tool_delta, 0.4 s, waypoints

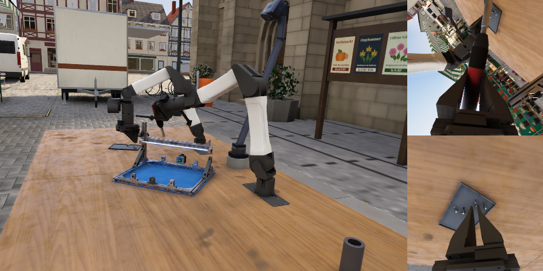R -329 367 1492, 0 100 0, 70 0 -71, 10. L -193 206 1322, -82 24 52, -28 63 -73, 31. Camera 408, 1 21 98, 100 -5 0

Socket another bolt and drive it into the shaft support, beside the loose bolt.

R500499502 L500500500500500500490
